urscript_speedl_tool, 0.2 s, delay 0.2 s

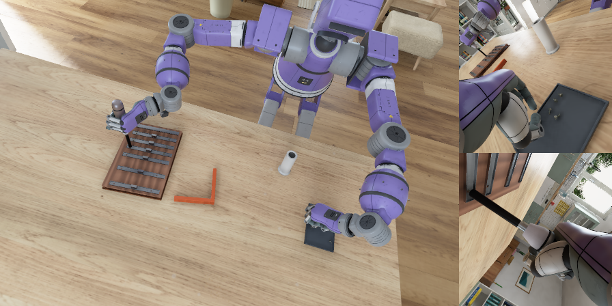R -304 746 636, -99 10 14, -13 6 -99, 0, tips 36 64 102, 20 37 69, 6 36 68, -9 33 63. L 393 876 377, -4 100 4, 74 6 -67, 1, tips 18 -35 107, 18 -59 108, 6 -44 74, -10 -41 65. Base. Camera 902, 11 81 58, 99 -13 0

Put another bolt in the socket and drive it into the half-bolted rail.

speedl(in_tool([0.000, 0.000, 0.000, 0.00, 0.00, 0.00]), a=5) # right
rq_move(255) # right
set_thumb([0.000, 0.000, 0.000]) # right
set_index([0.000, 0.000, 0.000]) # right
set_middle([0.000, 0.000, 0.000]) # right
set_ring([0.000, 0.000, 0.000]) # right
speedl(in_tool([0.000, 0.000, 0.000, 0.00, 0.00, 0.00]), a=5) # left
rq_move(253) # left
set_thumb([0.000, 0.000, 0.000]) # left
set_index([0.000, 0.000, 0.000]) # left
set_middle([0.000, 0.000, 0.000]) # left
set_ring([0.000, 0.000, 0.000]) # left
set_base([0.000, 0.000, 0.00])
